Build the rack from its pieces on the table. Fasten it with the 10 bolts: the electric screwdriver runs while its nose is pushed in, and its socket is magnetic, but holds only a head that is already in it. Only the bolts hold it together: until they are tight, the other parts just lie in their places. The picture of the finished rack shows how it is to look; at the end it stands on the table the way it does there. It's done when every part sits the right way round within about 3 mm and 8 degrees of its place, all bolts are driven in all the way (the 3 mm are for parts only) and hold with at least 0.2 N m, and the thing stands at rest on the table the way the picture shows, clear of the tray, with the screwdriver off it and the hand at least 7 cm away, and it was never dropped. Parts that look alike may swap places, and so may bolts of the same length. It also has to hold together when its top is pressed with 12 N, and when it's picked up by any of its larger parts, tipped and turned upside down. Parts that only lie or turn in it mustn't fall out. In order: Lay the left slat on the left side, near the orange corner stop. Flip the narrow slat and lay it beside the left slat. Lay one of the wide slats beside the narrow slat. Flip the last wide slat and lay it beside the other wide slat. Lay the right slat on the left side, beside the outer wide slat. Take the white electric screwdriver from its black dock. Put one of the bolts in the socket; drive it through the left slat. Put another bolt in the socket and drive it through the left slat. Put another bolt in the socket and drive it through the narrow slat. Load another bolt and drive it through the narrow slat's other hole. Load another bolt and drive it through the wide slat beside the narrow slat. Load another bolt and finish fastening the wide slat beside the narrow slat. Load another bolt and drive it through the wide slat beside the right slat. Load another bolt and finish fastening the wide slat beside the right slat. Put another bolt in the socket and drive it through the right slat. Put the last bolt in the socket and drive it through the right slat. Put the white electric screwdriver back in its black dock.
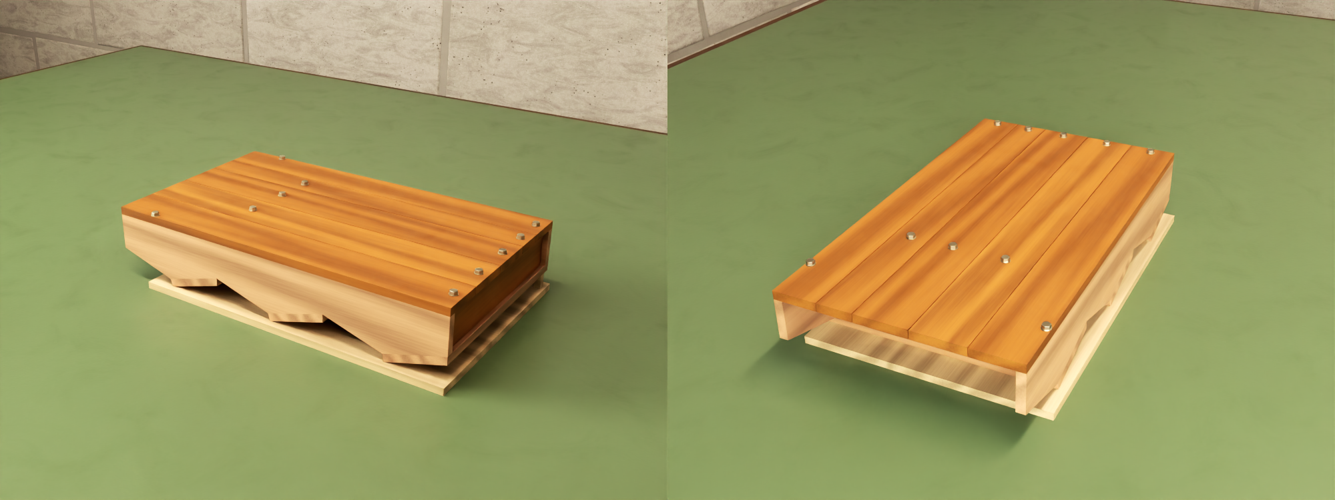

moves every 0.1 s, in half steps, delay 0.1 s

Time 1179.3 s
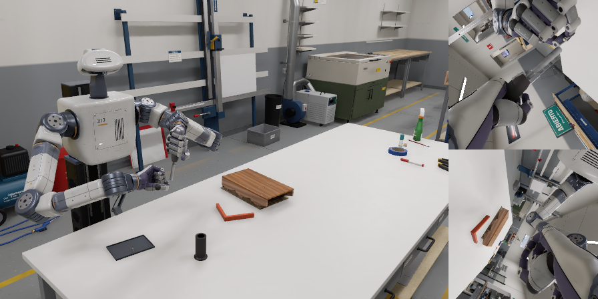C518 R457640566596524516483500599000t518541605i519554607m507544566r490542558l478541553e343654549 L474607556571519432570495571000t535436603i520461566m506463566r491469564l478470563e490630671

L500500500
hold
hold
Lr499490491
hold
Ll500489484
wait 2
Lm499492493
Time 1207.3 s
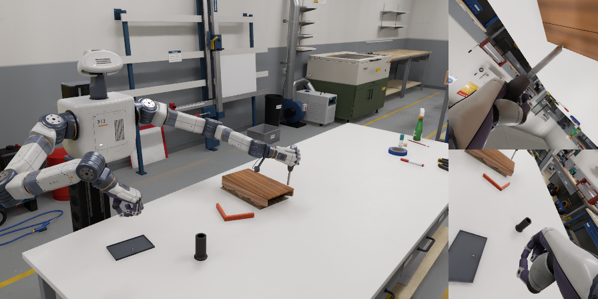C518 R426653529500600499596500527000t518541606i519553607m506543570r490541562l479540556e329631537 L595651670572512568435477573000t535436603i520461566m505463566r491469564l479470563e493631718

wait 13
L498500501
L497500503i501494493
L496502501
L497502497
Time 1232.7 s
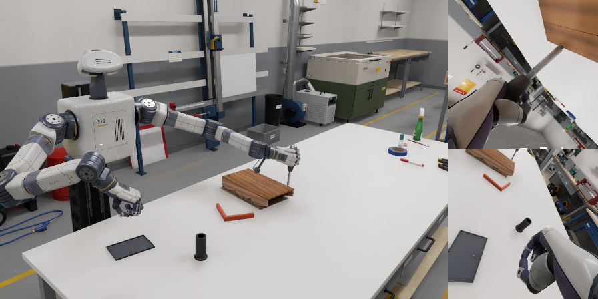C518 R426653529500600500596500528000t518541606i519554607m506543570r490541562l479540556e329631537 L594651671568511572431477569000t535436603i520461566m505463566r491469564l479470563e493632716

R467502508502458499500t500495501m500500502r500500502 L487466491r499490492
R455504511502444499500m500500502r500500502 L475454480
R446504514502436501500t500499500i500501500m500501502l500500501 L461446468
R442506515502430501500 L445442454m500492494
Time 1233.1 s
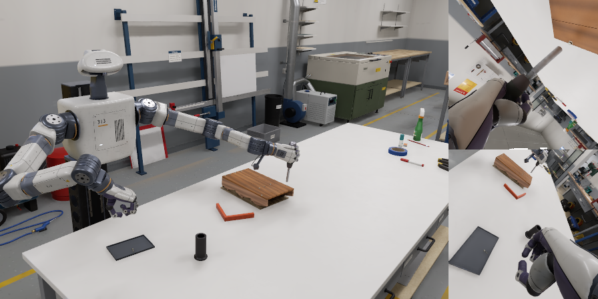C518 R420653530500600501585499552000t517535607i518558608m507543573r490540565l479539559e328631537 L592645669568511572431477569000t535436603i520461566m505462566r491468564l479470563e493630716

R444506514504430501500 L434444444
R446504514504430501500 L428442438
R444502514503430503500e509484495 L425440434
R444502514501430504500e501464489 L425442434498502501500i500494493
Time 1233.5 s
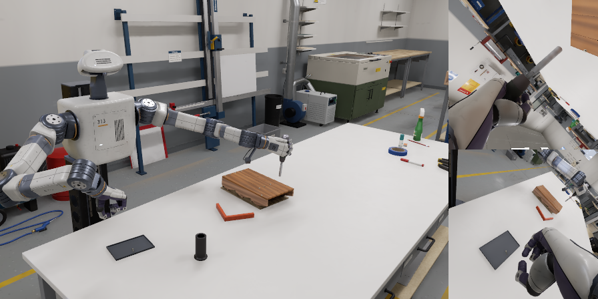C518 R409654533499600503552498585001t517535606i518559608m507544574r490540566l479539560e329631537 L580634659569512572432477569000t535436603i520461566m505462566r491468564l479470563e494629713

R443504512501430504500e496452487 L423446435498508501500
R443504512503428503500e494450487 L418456434498518501500e505492482
R443502512503428503500e495448489 L416462433500528500500
R442502515501430504500e493448492 L413472431500538500500
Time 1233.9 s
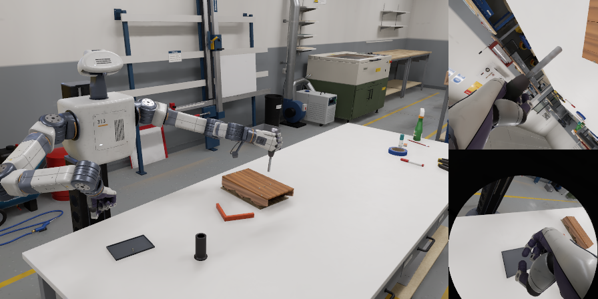C518 R398655535497600502507498600001t517535606i518559608m507544574r490540566l479539560e328624535 L565624646573512567436477573000t535436603i520461566m505462566r491468564l479470563e496628708

R442504515501432504500e488444493 L413480431498546501500
R438508516501432504500e484436494 L414486433498550499500
R432512516499432504500e477434498 L412488434498552499500
R425514520499436504500e466444504 L413486436498552499500e497498518
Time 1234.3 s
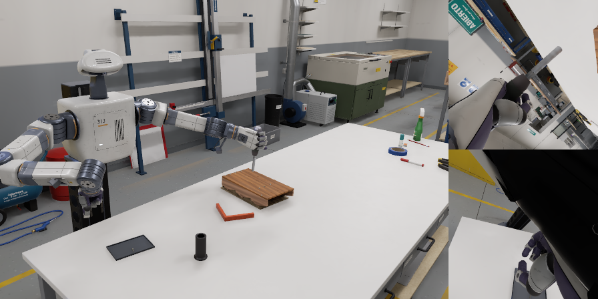C518 R387656538494600501461497592001t517535606i518559608m507544574r490540566l479539560e325612534 L549620631589511543460478589000t535436603i520461566m505462566r491468564l479470563e495627710

R416518525501438504500e456456507 L410484435498552501500i500494492
R406526527501442504500e443468512 L410488435498552501500
R402526527499446502500e434466517 L411482430498552501500e501498502
R407530525499454502500e437476518 L411490432498554501500
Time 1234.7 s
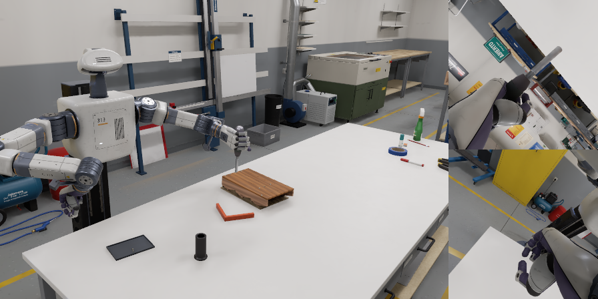C518 R370659542492600497426496567001t517535606i518559608m507544574r490540566l479539560e317603535 L532616617599510511492479597000t535436603i520461566m505462566r491468564l479470563e495625713

R420526519501460502500 L413492431498554501500
R447514511501472502500 L420482434498554499500
R465512508501482502500 L418486432498554501500
R485504504 L424486439498548501500
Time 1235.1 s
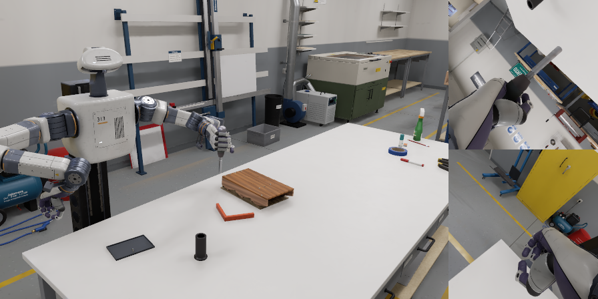C518 R355665546492600495410495544001t518535606i518559608m507544574r490540566l479539560e305601538 L515615603596510475526480594000t535436603i520461566m505462566r491468564l479470563e495626712

L434488446499542502500
L452492458499532502500
L469494472498522501500l499489485
L482498487500512500500
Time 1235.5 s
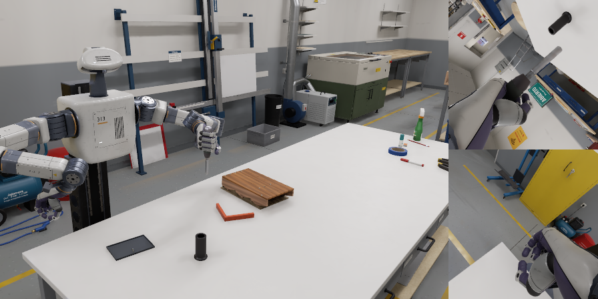C518 R353665546492600494409495541001t517535606i518559608m507544574r490540566l479539560e304601539 L502612591586509449552481583000t535436603i520461566m505462566r491468564l479470563e495625709

L493498496
hold
L502498499501500502500
hold
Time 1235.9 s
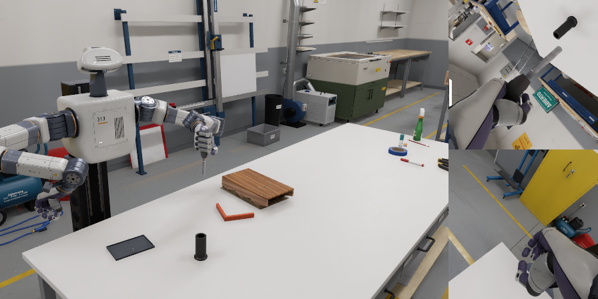C518 R353665546492599494409495541001t518535606i518559608m507544574r490540566l479539560e304601539 L499612589583509445556481581000t535436603i520461566m505462566r491468564l478470563e495625709

hold
hold
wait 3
B500498505
Lr498490491 B500495515
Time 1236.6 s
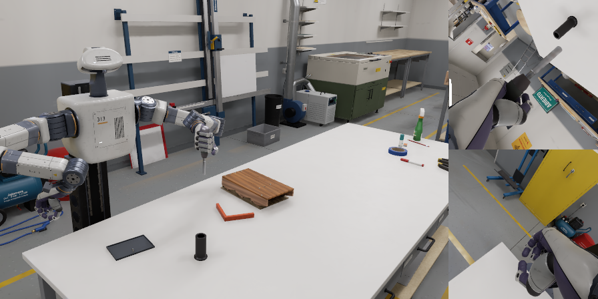C518 R353665546492599494409495541001t518535606i518559608m507544574r490540566l479539560e304601539 L500612589583509445556481581000t535436603i520461566m505462566r491468564l478470563e496624709

B500492526
B500488537
B499485547
B499481556
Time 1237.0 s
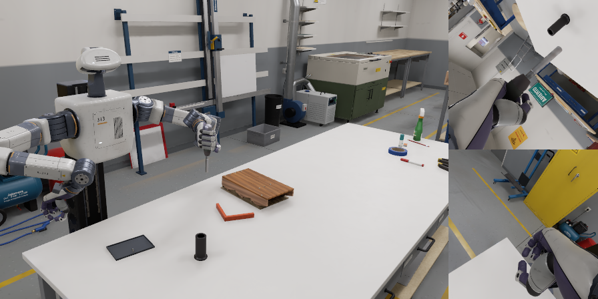C518 R361665543492599494406495534001t518535606i518559608m507544574r490540566l479539560e311601533 L503612598587509452549481585000t535436603i520461566m505462566r491469564l478470563e491624715

B498479563
B496476571
L498500501 B495475576
B494473580
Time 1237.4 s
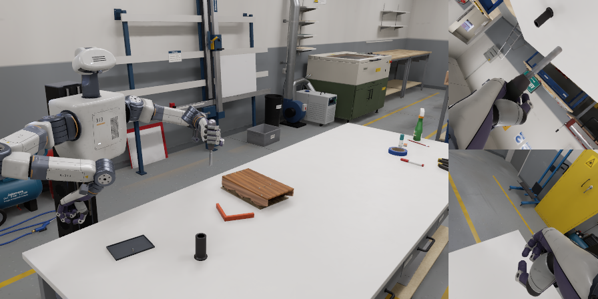C518 R378665539493599492401495515001t518535606i518559608m507544574r490540566l479539560e329601520 L507612619595509469532481593000t535436603i520461566m505463566r491469564l478470563e474624732

B492473583
Lr499490492 B490473584
B488474582
B487475580
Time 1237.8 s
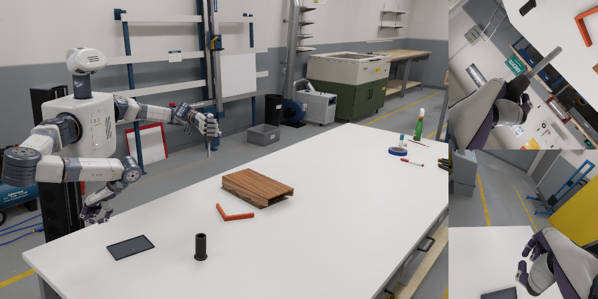C518 R398665540495599491401495491001t518535606i518559608m507544574r490540566l479539560e356601510 L505612649599509492509481598000t535436603i520461566m505463566r491468564l478470563e446625750

B486477578
B486480573
B487483566
B488485559
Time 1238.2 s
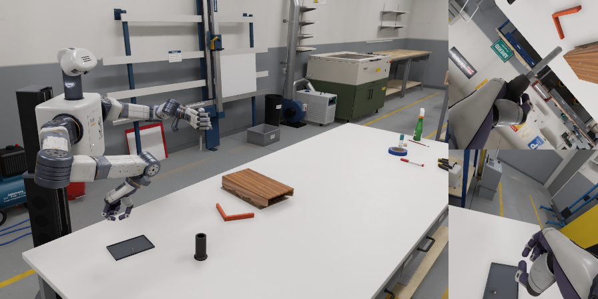C518 R413665546497599490405495470001t518535606i518559608m507544574r490540566l479539560e379601508 L494612676599509514488481597000t535436603i520461566m505463566r491468564l478470563e414625762

B489488550
L499498498501500502500 B491492539
B493494530
B496496519
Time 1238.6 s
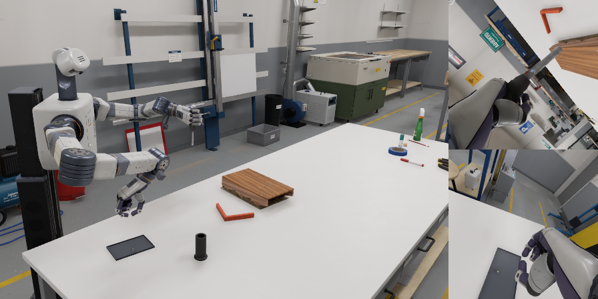C518 R422665553499599490410495457001t518535606i518559608m507544574r490540566l479539560e395601510 L484612692596509527475481595000t535436603i520461566m505463566r491468564l478470563e391624767

hold
hold
hold
hold
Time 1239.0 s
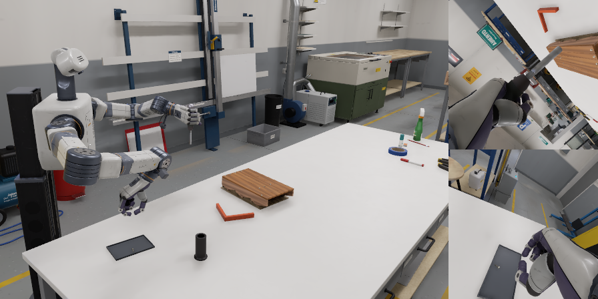C518 R423665554499599490411495455001t518535606i518559608m507544574r490540566l479539560e398601511 L482612695595509529473480594000t535436603i520461566m505463566r491468564l478470563e386624767

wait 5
Li501494492
hold
hold
hold
Li500494492
hold
R498508499
R497522497
